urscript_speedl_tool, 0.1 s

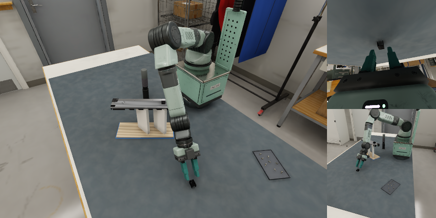R 116 675 382, 22 77 -61, 94 0 33, 35. Camera 1482, 0 65 76, 100 0 0

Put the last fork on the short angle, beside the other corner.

speedl(in_tool([0.001, -0.002, 0.007, 0.00, 0.00, 0.00]), a=5)
rq_move(161)
